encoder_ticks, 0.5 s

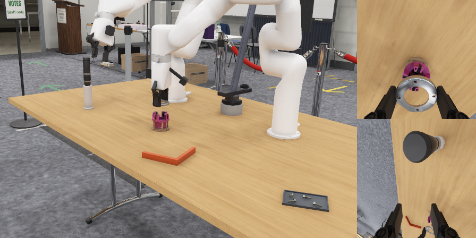R joints 6 -27 -16 144 15 46 63, 464 -356 259, 34 26 -90, -92 -8 -38, 50. L joints 0 14 45 123 -12 47 -7, 405 -6 122, -1 -2 -100, 86 51 -2, 68. Camera 1348 1200 510, -62 -73 -29, -76 65 2
2113,1738,1866,3683,2224,2569,2770,50,2047,2206,2563,3451,1916,2583,1966,68

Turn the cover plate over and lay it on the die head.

1991,1946,1932,3397,2040,2828,3070,50,2057,2211,2558,3450,1897,2585,1976,50
